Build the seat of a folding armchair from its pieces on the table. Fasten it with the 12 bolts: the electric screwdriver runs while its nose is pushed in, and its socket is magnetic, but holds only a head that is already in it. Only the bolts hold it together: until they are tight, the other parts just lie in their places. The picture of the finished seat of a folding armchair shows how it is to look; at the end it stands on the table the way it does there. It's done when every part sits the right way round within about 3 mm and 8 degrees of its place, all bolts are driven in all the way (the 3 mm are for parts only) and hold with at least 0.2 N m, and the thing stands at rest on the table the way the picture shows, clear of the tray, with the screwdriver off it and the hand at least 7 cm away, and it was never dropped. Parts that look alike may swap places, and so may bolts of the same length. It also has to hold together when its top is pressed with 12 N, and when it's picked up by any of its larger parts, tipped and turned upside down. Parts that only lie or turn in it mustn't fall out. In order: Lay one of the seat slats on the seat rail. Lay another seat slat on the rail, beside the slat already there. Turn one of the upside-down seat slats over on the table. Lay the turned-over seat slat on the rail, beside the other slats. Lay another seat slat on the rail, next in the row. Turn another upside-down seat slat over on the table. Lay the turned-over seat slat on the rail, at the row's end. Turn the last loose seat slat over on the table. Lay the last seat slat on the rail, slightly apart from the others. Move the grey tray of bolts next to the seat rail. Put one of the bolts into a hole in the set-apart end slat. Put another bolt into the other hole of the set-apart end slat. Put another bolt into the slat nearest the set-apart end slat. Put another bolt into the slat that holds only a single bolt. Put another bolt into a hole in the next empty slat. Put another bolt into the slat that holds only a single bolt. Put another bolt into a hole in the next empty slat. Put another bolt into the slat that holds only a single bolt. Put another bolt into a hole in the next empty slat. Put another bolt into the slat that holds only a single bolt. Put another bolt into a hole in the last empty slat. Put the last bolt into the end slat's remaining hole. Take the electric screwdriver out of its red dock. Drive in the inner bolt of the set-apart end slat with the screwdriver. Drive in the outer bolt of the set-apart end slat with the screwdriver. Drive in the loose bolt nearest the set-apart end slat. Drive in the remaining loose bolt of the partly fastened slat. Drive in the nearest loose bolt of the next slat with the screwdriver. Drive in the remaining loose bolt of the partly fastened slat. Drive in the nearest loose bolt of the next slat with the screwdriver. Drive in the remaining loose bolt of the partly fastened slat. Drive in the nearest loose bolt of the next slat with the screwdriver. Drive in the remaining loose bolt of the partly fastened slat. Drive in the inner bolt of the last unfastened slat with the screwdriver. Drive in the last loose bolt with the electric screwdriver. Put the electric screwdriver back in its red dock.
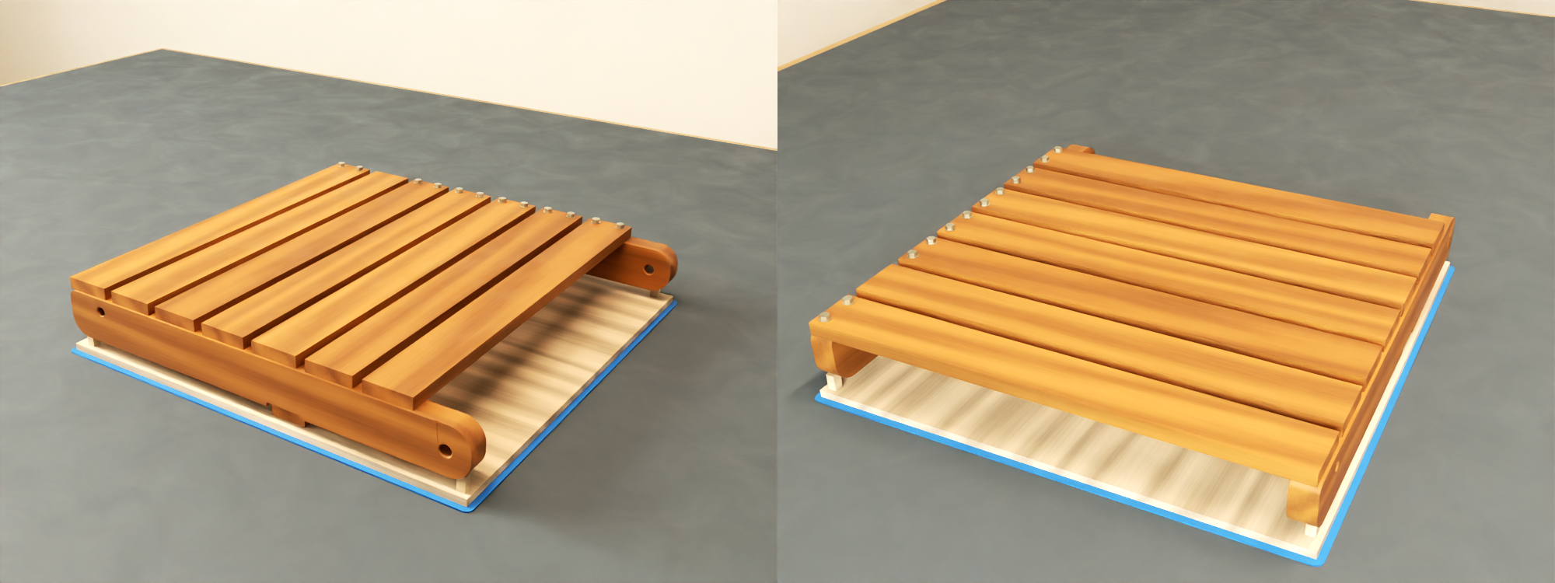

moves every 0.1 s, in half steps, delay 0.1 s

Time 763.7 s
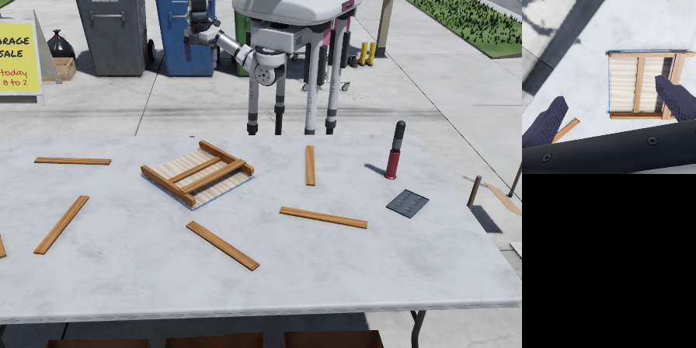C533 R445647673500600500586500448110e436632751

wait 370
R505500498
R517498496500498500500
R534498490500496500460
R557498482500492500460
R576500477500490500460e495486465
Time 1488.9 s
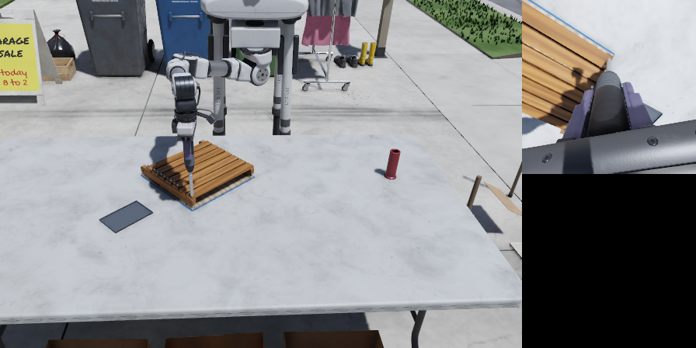C533 R445684565500600500502501400034e431642652

R472494525
R474496526
R477498525
R480498522
R481498520
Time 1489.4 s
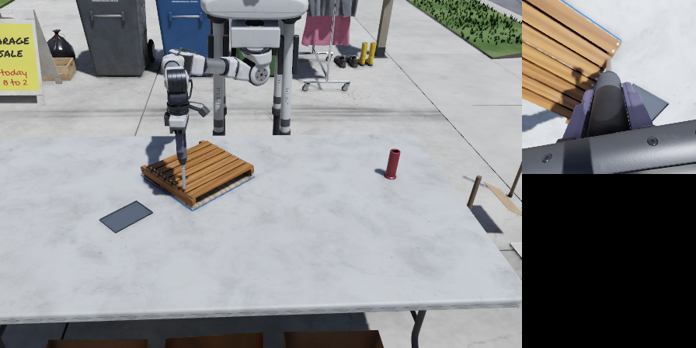C533 R438682572499600500502500400034e425641660

R478498521
R478498521
R480500518
R486500514
R490500509
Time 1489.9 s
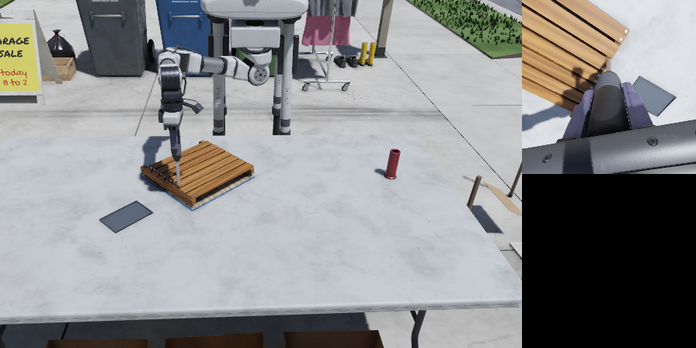C533 R432682577499600500502500400034e422641665

hold
R499498502
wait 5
R500498500
R500500500
R500502500
R500502500
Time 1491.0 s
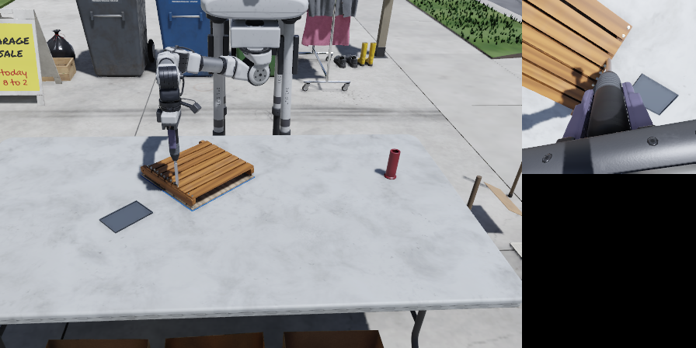C533 R431683578499600501502501400034e421641666

R500502500
R500502500
R500502500
R500504500
hold
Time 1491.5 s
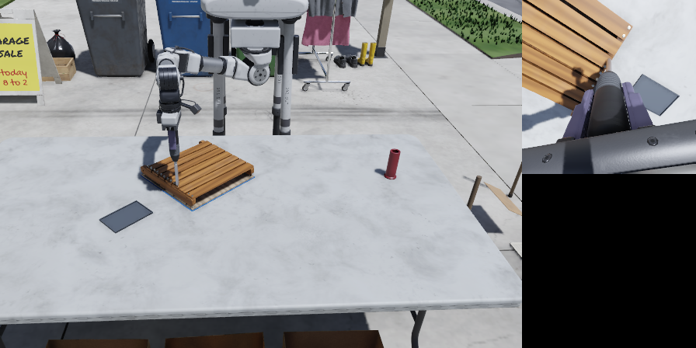C533 R431683578499600501502501400034e421642666

R500502500
hold
hold
hold
hold
hold
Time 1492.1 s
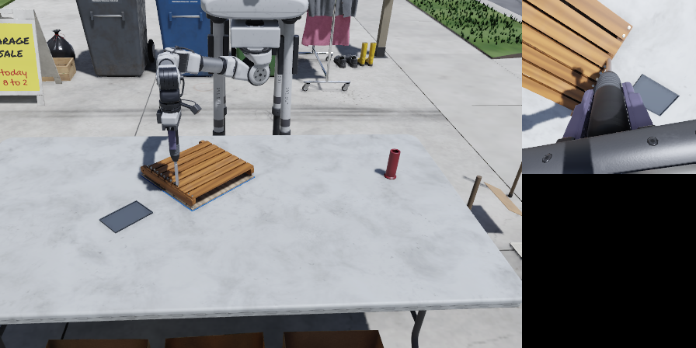C533 R431683578499600501502501400034e421642666

hold
hold
hold
R500504500
R500506500
hold
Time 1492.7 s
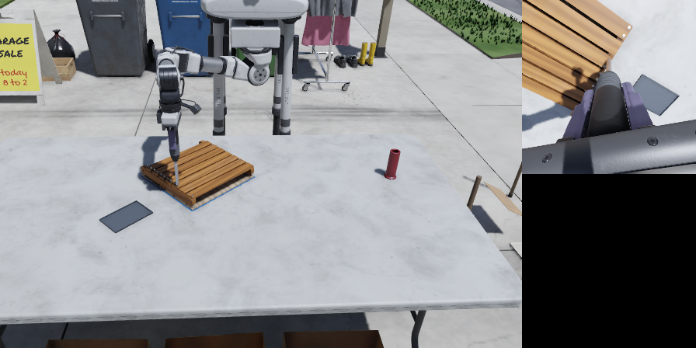C533 R432684578499600501502501400034e421642666

R499506497
R501508498
hold
hold
R498506499
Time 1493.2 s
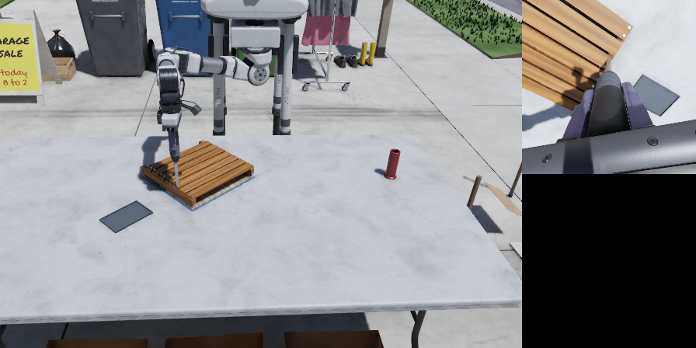C533 R432684578499600501502501400034e421642666

hold
R500508500
R500508500500500500500
hold
hold
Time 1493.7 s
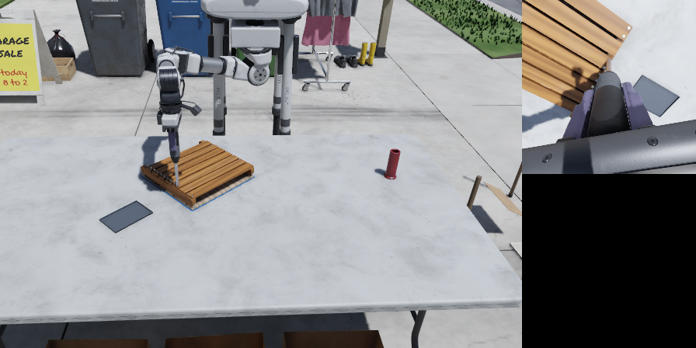C533 R432685578500600500502500400034e421642666

R500508500
hold
hold
R498508499
hold
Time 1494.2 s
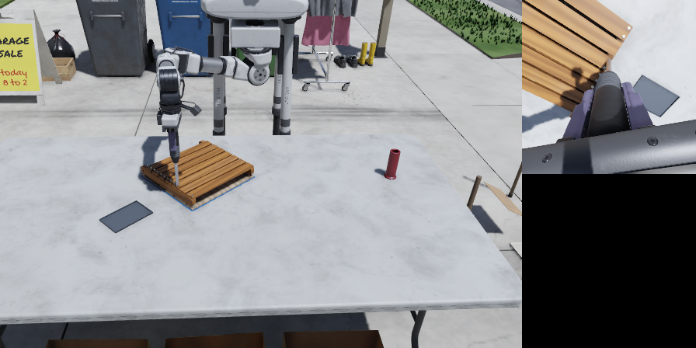C533 R432685578500600500502500400034e421642666

R500510500
hold
hold
hold
hold
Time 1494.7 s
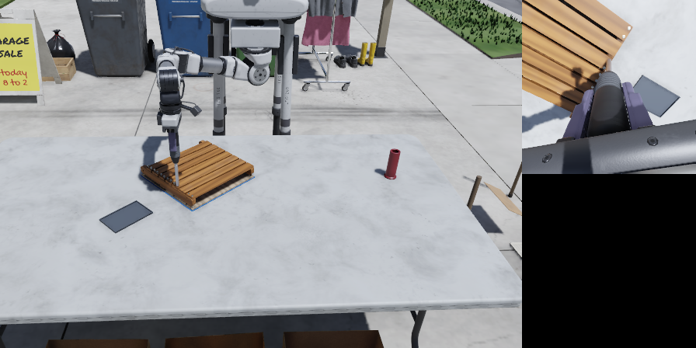C533 R432685578500600500503500400034e421643666

hold
hold
R498510499
hold
R500508500
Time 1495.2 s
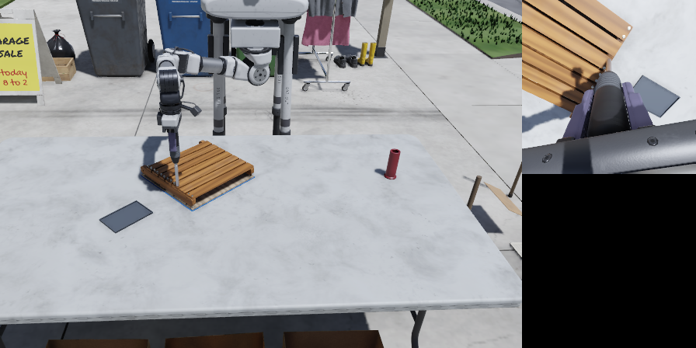C533 R432685578500600500503500400034e421643666

hold
R500508500
hold
hold
hold
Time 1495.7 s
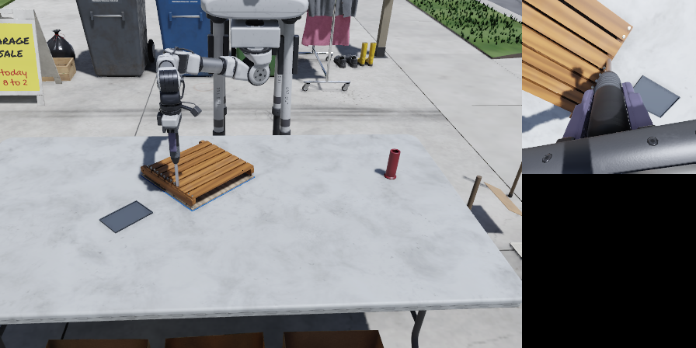C533 R432685578500600500503500400034e421643666

R498510499
hold
R500508500
hold
R500508500
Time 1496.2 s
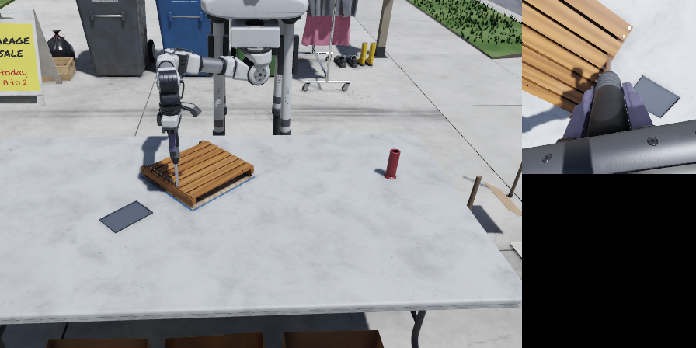C533 R432686578500600500502500400034e421643666

hold
hold
hold
R498510499
hold
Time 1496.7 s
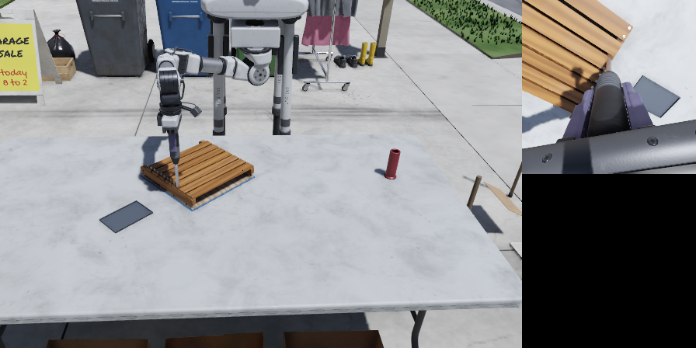C533 R432686578500600500503500400034e421643666

R500508500
R500508500
hold
hold
hold
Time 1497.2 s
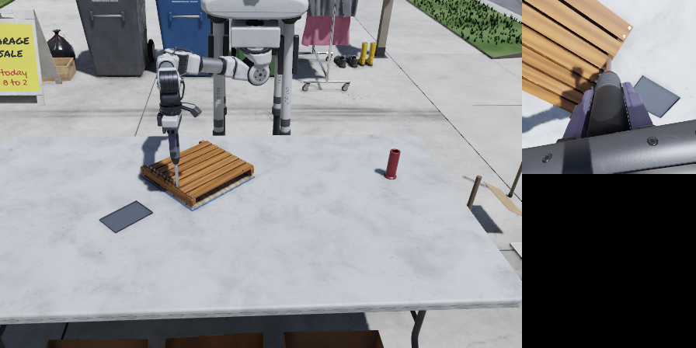C533 R432686578500600500503500400034e421643666

R500510500
hold
R498508499
hold
hold
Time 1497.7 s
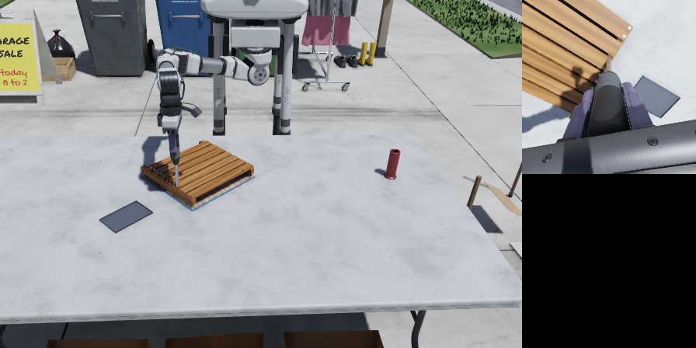C533 R432686578500600500503500400034e421643666

R500510500
hold
hold
hold
hold
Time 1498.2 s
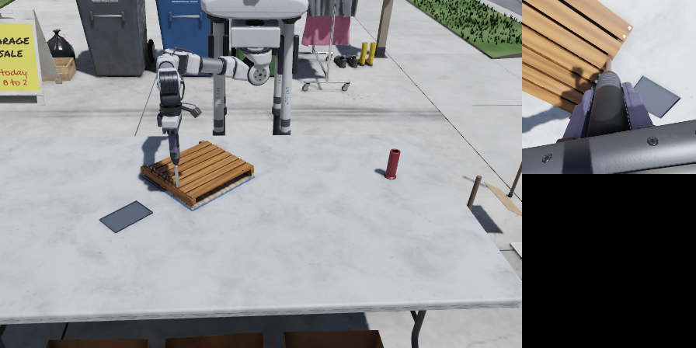C533 R432686578500600500503500400034e420643666

hold
hold
hold
hold
hold
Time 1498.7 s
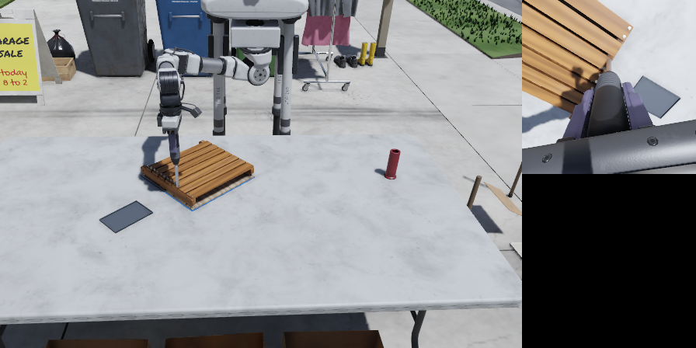C533 R432686578500600500503500400034e420643666

hold
hold
hold
hold
hold
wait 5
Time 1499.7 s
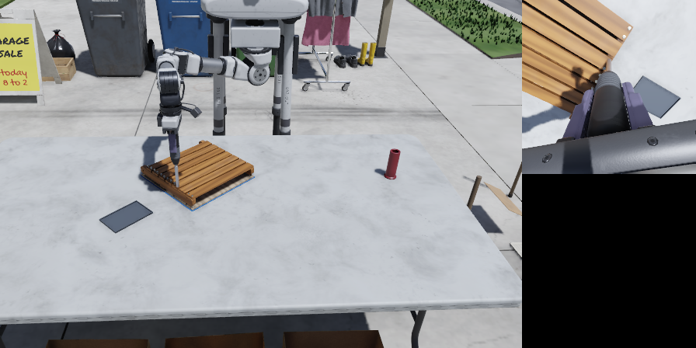C533 R432686578500600500503500400034e420643666

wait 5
R498506499
R498500499
R500494500
R499486502
R496478505
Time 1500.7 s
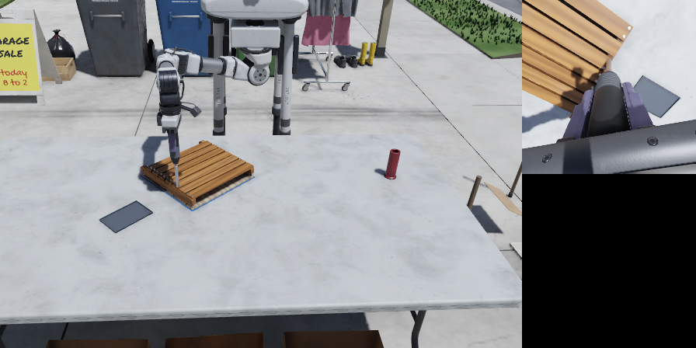C533 R432685578500600500503500400034e421643666

R488472513
R484480517
R485492516
R489498511
hold
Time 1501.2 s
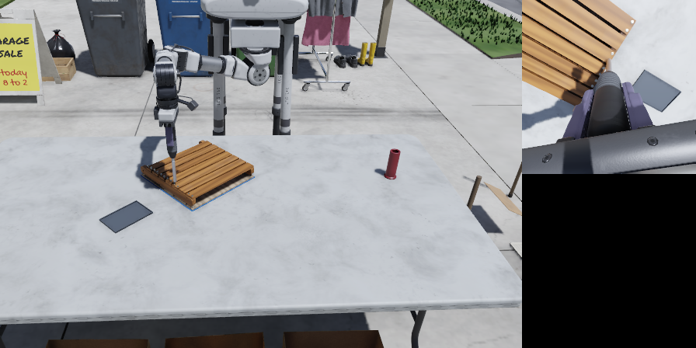C533 R429682581500600500502500400034e420641669

hold
hold
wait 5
R499500502
R499502502
R500504500
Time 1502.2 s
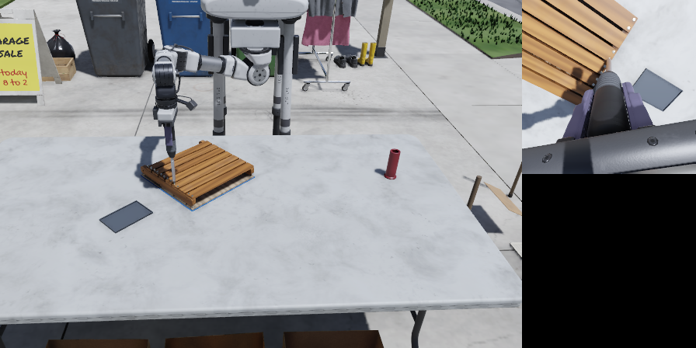C533 R428682582500600500502500400034e419641670

R500504500
R500502500
R500502500
R502502501
R502502501
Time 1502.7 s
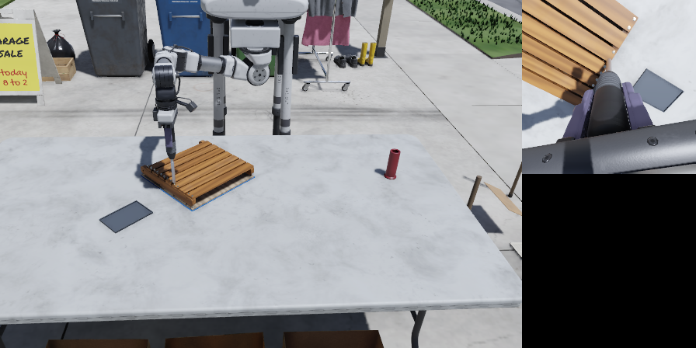C533 R428683582500600500502500400034e419642670

R500504500
hold
R500502500
hold
hold
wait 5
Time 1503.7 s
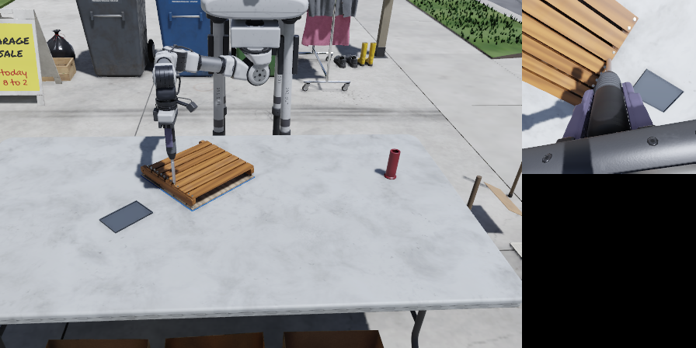C533 R428683582500600500502500400034e419642670

hold
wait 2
R499502497
hold
R499502497
hold
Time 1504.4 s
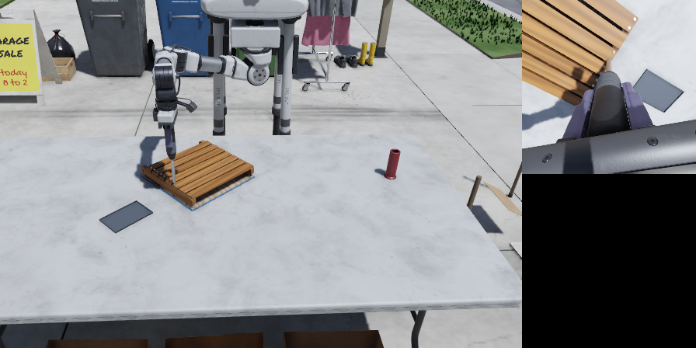C533 R428683581500600501503501400034e419642669

hold
R500500500
R499500502
hold
hold
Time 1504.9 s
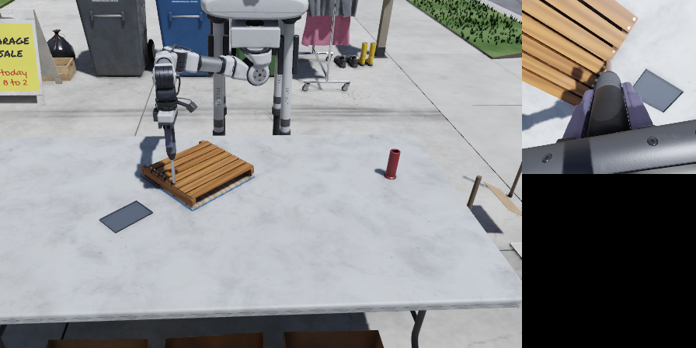C533 R428684582500600500502500400034e419642670

hold
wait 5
R500504500
R500506500
R500508500
hold
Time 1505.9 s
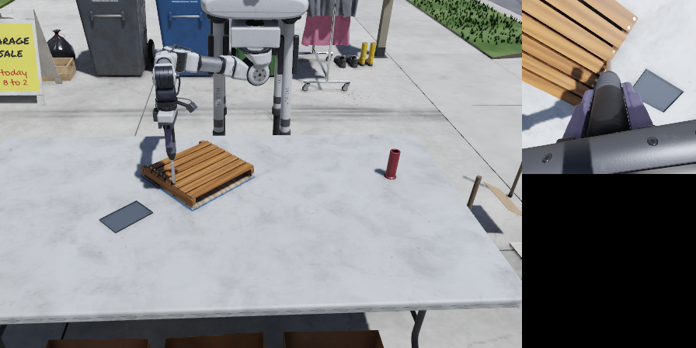C533 R428684582500600500502500400034e419642670

R500508500
hold
R500506500
R500506500
hold
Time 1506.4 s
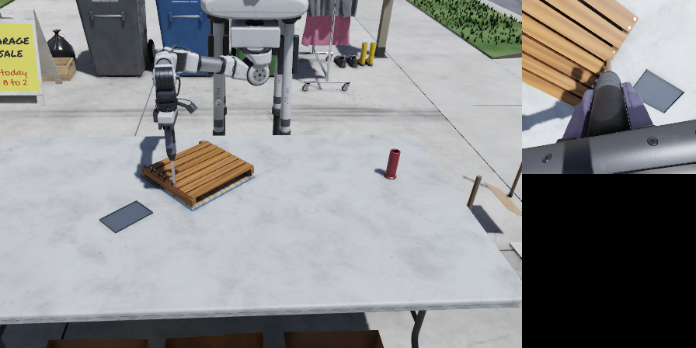C533 R428684582500600500503500400034e419642670

R500508500
hold
R500508500
R500508500
hold
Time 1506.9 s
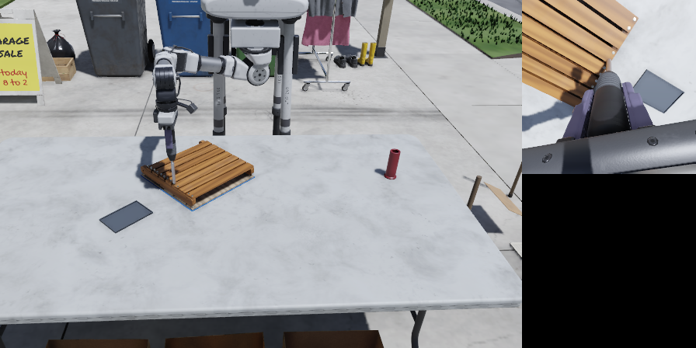C533 R428685582500600500502500400034e419643670

R500508500
R500510500
hold
hold
hold
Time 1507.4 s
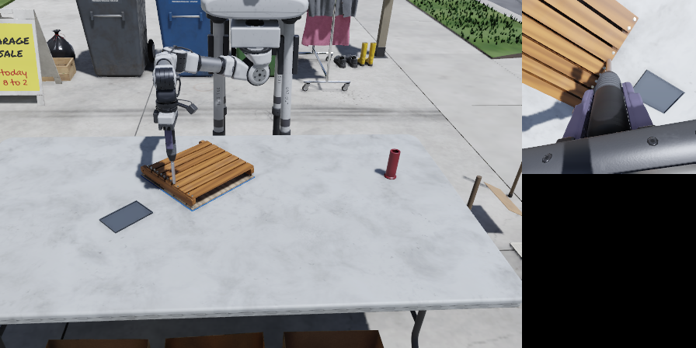C533 R428685582500600500502500400034e419643670

hold
hold
R500508500
R500510500
hold
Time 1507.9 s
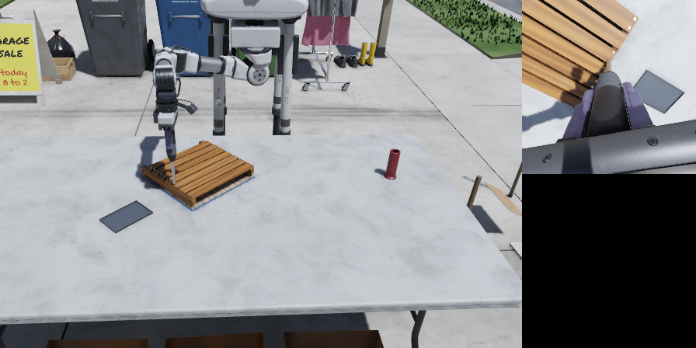C533 R428685582500600500502500400034e419643670

hold
hold
hold
hold
hold
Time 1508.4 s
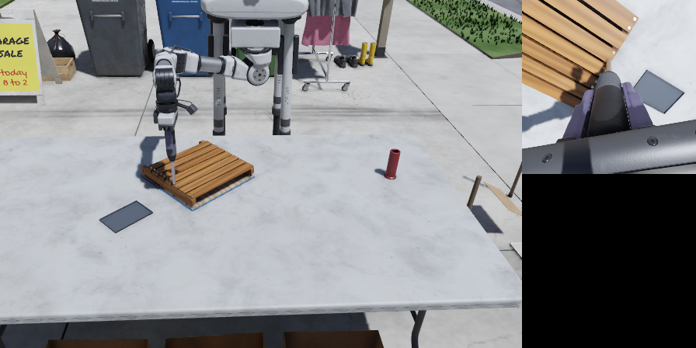C533 R428685582500600500502500400034e419643670

R500510500
hold
R500508500
hold
R500508500
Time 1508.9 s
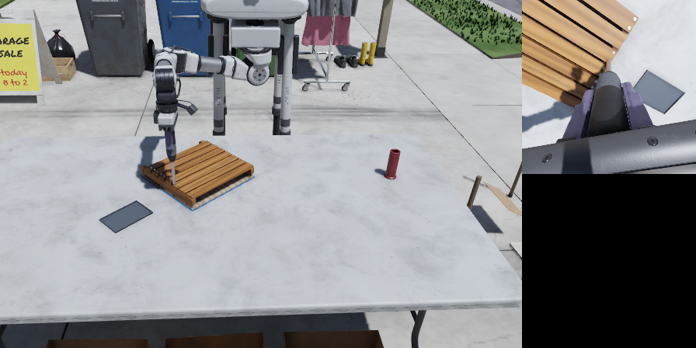C533 R428686582500600500502500400034e418643670

hold
hold
R500510500
hold
R500508500
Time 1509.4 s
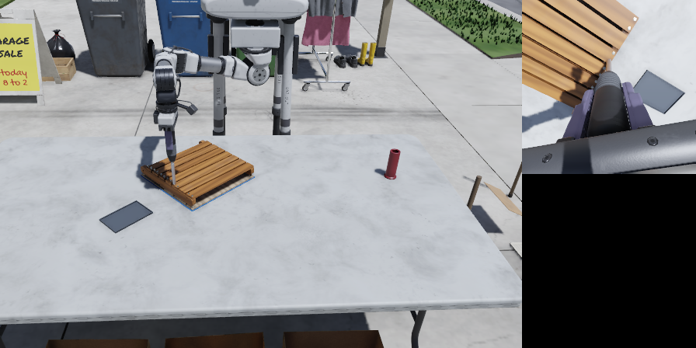C533 R428686582500600500502500400034e418643670

hold
hold
R500508500
hold
R500510500
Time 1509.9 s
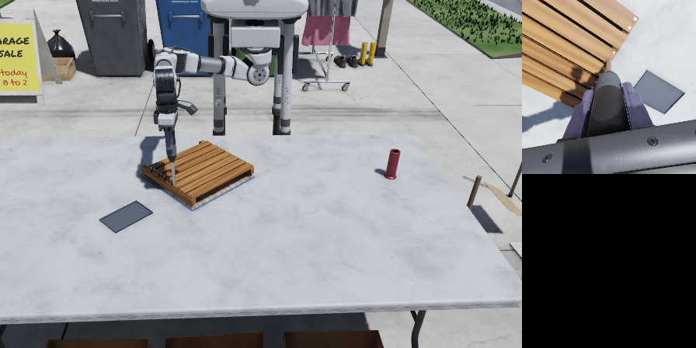C533 R428686582500600500502500400034e418643670

hold
R500508500
hold
hold
R500508500
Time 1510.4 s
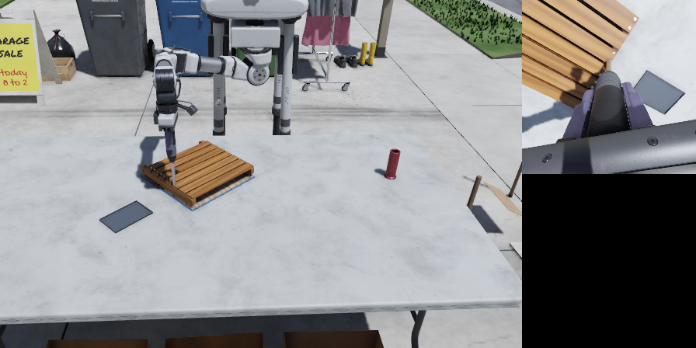C533 R428686582500600500502500400034e418643670

hold
R500510500
hold
R500508500
hold
